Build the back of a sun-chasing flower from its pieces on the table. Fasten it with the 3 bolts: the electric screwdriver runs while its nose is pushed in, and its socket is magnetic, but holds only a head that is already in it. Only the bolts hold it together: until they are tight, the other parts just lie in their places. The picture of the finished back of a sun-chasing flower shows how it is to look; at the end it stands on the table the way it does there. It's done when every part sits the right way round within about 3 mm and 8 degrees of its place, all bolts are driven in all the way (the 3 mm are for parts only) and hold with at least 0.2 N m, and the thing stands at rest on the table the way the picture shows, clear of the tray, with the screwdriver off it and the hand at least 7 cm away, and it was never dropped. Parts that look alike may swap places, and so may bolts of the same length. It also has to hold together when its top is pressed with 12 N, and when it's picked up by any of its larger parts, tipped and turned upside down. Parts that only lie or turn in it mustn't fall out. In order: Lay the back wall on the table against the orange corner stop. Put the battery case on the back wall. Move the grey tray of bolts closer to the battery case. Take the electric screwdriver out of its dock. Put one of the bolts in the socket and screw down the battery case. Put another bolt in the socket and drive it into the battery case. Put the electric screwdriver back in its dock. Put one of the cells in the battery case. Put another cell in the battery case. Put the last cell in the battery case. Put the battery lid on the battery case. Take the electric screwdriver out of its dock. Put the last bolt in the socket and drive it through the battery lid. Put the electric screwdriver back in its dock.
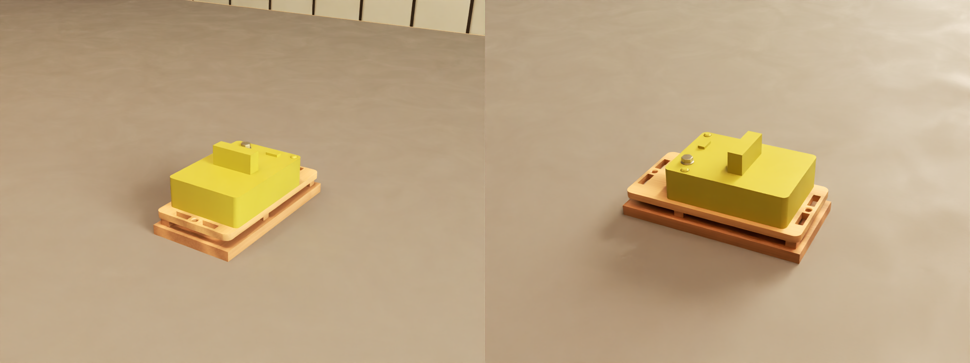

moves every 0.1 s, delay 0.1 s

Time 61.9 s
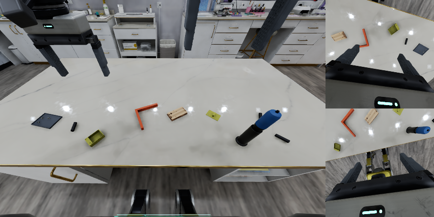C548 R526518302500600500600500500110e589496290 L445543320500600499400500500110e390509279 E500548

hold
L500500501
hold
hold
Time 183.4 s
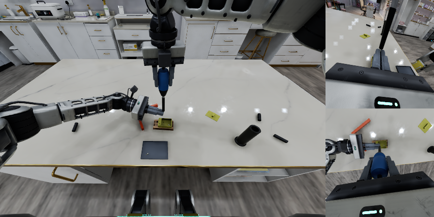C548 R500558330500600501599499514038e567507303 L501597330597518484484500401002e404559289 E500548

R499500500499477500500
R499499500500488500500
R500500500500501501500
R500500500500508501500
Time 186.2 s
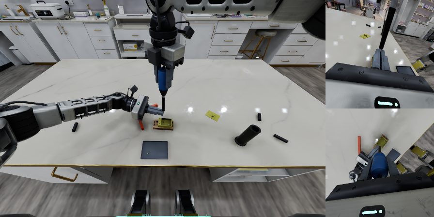C548 R500558330500600500569500428038e566502301 L501597330597518484484500401002e404559289 E500548

R500500500500524500500
R500500500500514500500
R500500500500501500500
R500500500500493500500
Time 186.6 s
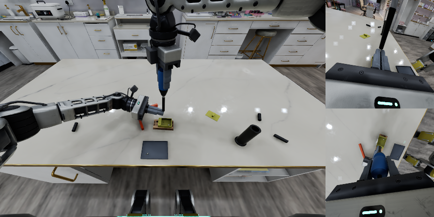C548 R500558330501600500544500410038e566500300 L501597330597518484484500401002e404559289 E500548

R500500500500491500500
R500500500500493500500
hold
hold
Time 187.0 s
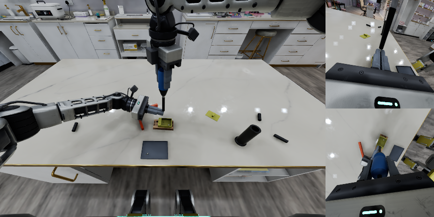C548 R500558330501600500553500415038e566501301 L501597330597518484484500401002e404559289 E500548

hold
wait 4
R500497500
R500494500
R500491500
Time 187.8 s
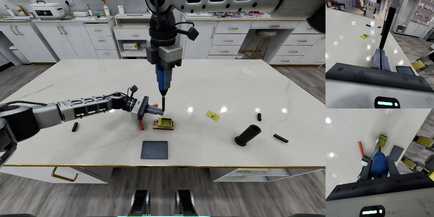C548 R500557330501600500553500415038e566501301 L501596330597518484484500401002e404559289 E500548

R500489500
R500490499
hold
R500499500
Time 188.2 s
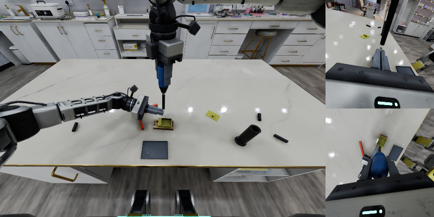C548 R500554330501600501553500415038e566499300 L501596330597518484484500401002e404559289 E500548

L500501500
hold
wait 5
R499502500
R498505500
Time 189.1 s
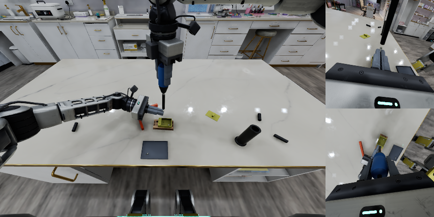C548 R500554330501600500553500415038e566499300 L501597330597518484484500401002e404559289 E500548

R499506500 L500499500
R500505500
R500504500
R500502499
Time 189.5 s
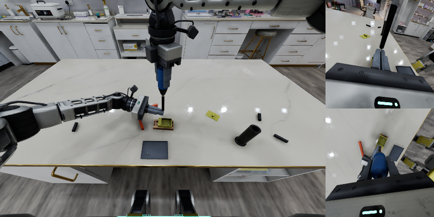C548 R500557330501600500553500415038e566500301 L501597330597518484484500401002e404559289 E500548

R500502499
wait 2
R500501500
hold
R500501500500497500500
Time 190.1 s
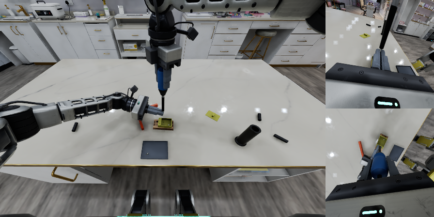C548 R500557330500600501553500415038e566501301 L501597330597519484484500401002e404558289 E500548

R500501500500488500500
R499501499500479500500
R500501499500475500500e501503501
R501501499499475500500
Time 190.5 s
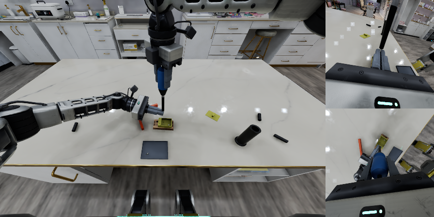C548 R500557330501600501566500425038e566501301 L501597330597519484484500401002e404558289 E500548

R502501499499475500500
R501501500500475500500
R500501501500475500500
R499501501500475500500
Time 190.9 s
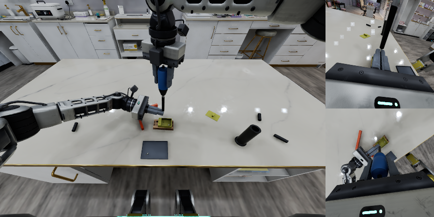C548 R500557330500600500589500454038e566503302 L501597330597519484484500401002e404558289 E500548

R499502500500475500500
R499501499500475500500e500502501
R499501498500475500500
R500501498500475500500
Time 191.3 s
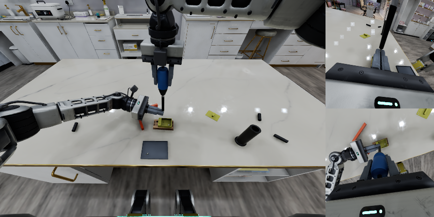C548 R500557330500600500599500488038e566505302 L501597330597519484484500401002e404558289 E500548

R501502499500475500500
R501501500499475500500
R500501500499475500500
R499501500500479500500
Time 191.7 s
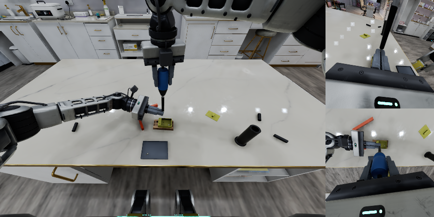C548 R500557330500600500597500525038e567507303 L501597330597519484484500401002e404559289 E500548

R499501500500492500500
R499501500500503500500
R500501500500508500500
R500501500500509500500
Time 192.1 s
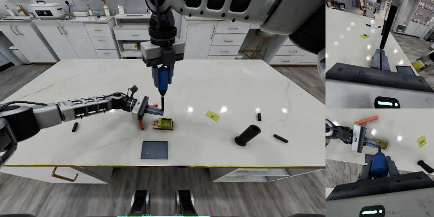C548 R500557330500600500592500539038e567507303 L501597330597518484484500401002e404559289 E500548

hold
hold
hold
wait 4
R500501499500503500500
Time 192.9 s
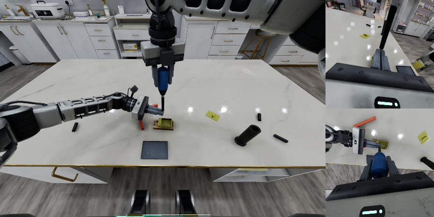C548 R500557330500600500595500531038e567507303 L501597330597519484484500401002e404559289 E500548

R500501499500512500500
R499501499500520500500e500495498
R499501499500524500500 L500499500
R499501500500525500500
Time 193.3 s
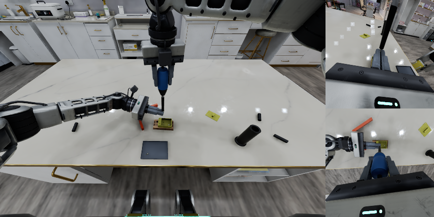C548 R500557330500600500599500512038e566506303 L501597330597518484484500401002e404559289 E500548

R500501501500525500500
R501501501500525500500
R501501500500525500500
R501501499500525500500
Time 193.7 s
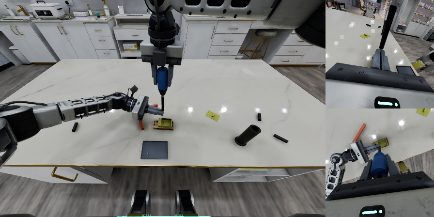C548 R500557330500600500597500475038e566505302 L501597330597519484484500401002e404559289 E500548

R500501499500524500500e501494497
R500501499500524500500
R499500499500525500500
R499500500500525500500
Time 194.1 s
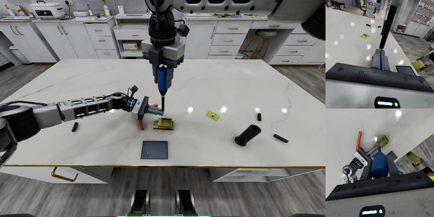C548 R500557330500600500582500442038e566502301 L501597330597519484484500401002e404559289 E500548

R500501501500525500500
R500501501500524500500
R501501500500524500500
R501501500500521500500
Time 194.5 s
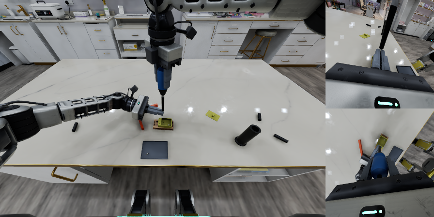C548 R499557330501600500556500417038e565501301 L501597330597519484484500401002e404558289 E500548

R501500500500509500500
R500500500500497500500
R500501499500492500500
R500501499500491500500
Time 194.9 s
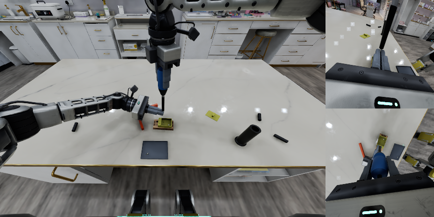C548 R500557330500600500547500412038e565500301 L501597330597518484484500401002e404559289 E500548

hold
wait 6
R500500500
R500496500
R500492500
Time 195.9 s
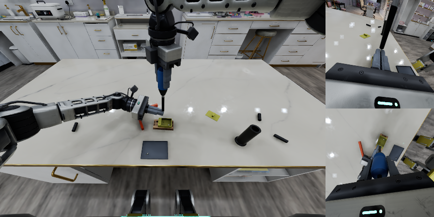C548 R500557330500600500553500415038e566501301 L501597330597518484484500401002e404559289 E500548

R500490500
R500490501
hold
R500497500
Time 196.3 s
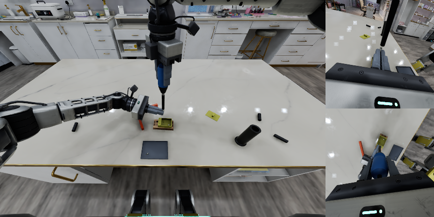C548 R500554330501600500553500415038e565500300 L501596330597518484484500401002e404559289 E500548

Re500497498
hold
hold
L500500500
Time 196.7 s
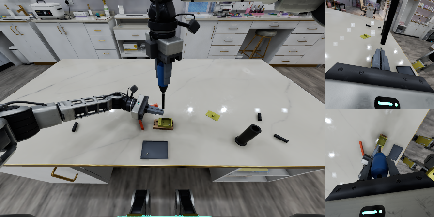C548 R500553330500600500553500415038e565499300 L501596330597518484484500401002e404558289 E500548

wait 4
R500500500
R501503499
R502506499
R503507500
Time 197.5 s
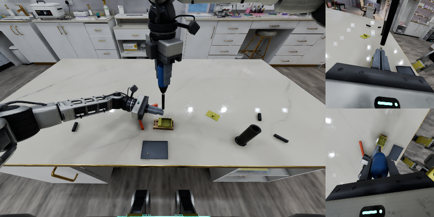C548 R500555330500600500553500415038e565499300 L501596330597518484484500401002e404558289 E500548

R502506500
R500504500
R500502500
R500501500
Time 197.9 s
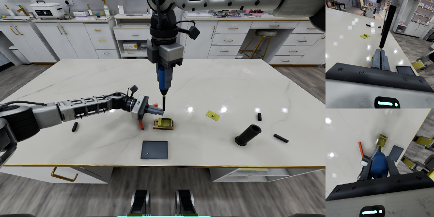C548 R501557330500600500553500415038e566500300 L501597330597518484484500401002e404558289 E500548

hold
hold
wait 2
R499500500500495500500
R499500500500485500500
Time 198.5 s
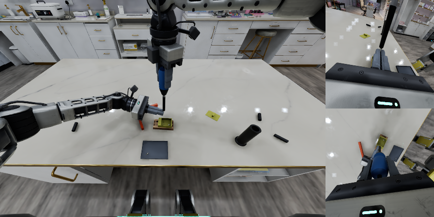C548 R501557330500600500553500415038e566500300 L501597330597518484484500401002e404558289 E500548

R499501500500478500500
R500500499500476500500
R501500499500476500500
R501501499500475500500
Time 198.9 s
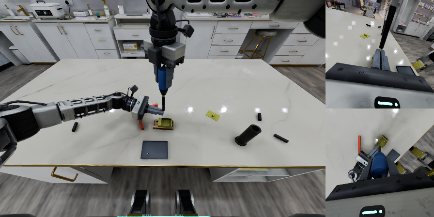C548 R500557330500600501577500436038e566502301 L501597330597518484484500401002e404558289 E500548

R501501500500475500500e502503501
R500500501500476500500
R500500501500476500500
R500501501500476500500
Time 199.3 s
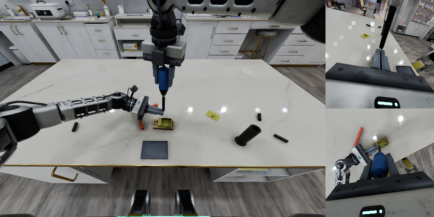C548 R500557330500600500595500468038e567504302 L501597330597518484484500401002e404558289 E500548

R499501500500476500500
R499500499500475500500
R500500499500475500500
R501499499500476500500
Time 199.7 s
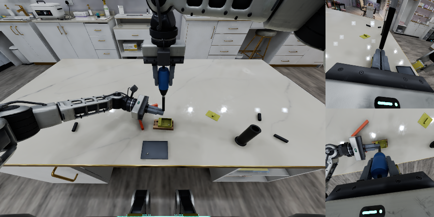C548 R500557330500600500600500505038e567506303 L501597330597518484484500401002e404558289 E500548

R501499500500476500500e502501500
R500499500500475500500
R500500500500482500500
R500500500500495500500
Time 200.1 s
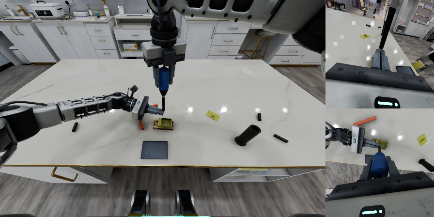C548 R501558330500600500592500539038e567507303 L501597330597518484484500401002e404559289 E500548

R500499500500506500500
R500499500500509500500
R500499499500508500500
hold
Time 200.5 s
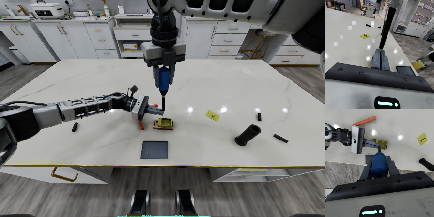C548 R501558330500600500594500533038e568507303 L501597330597518484484500401002e404559289 E500548

hold
hold
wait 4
R500499500499505500500
R500499499499514500500
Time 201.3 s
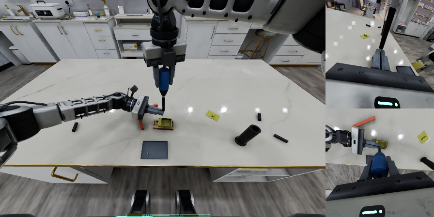C548 R501558330500600501595500531038e568507303 L501597330597518484484500401002e404559289 E500548

R500499499500522500500
R499499499500524500500
R499499500499525500500e498494498
R500499501499525500500
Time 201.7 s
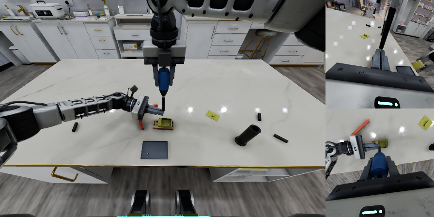C548 R500558330500600501600500500038e568506303 L501597330597518484483500401002e404559289 E500548

R500499501499524500500
R501499500500524500500
R500499499500524500500
R500499498500524500500
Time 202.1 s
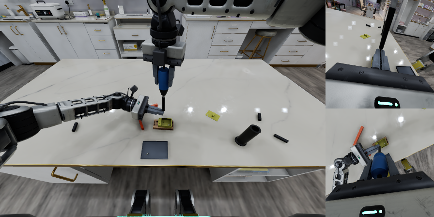C548 R500558330500600500593500464038e567504302 L501597330597518484484500401002e404559289 E500548

R500499499500525499500
R499499499500525500500
R499499500499524500500
R499499501499524500500e497493497
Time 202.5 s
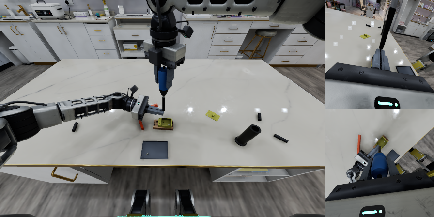C548 R500558330500600501574500433038e567503301 L501597330597518484483500401002e404559289 E500548

R500499501500524500500
R500499500500525500500
R501499499500518500500
R501499499500505500500
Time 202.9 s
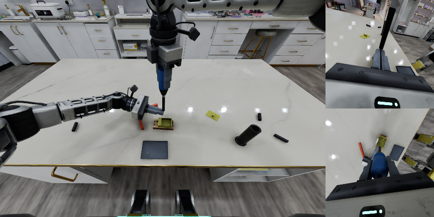C548 R500557330500600500546500411038e566500300 L501596330597518484484500401002e404558289 E500548

R501499499500495500500
R500499499500491500500
R500499500500492500500
R500499500
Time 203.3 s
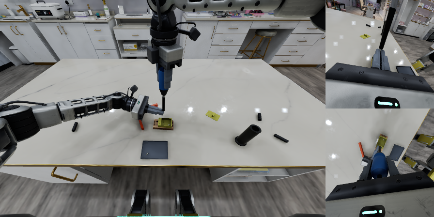C548 R500557330500600501551501414038e567500300 L501596330597518484484500401002e404558289 E500548

R500499500499498500500
hold
hold
hold
hold
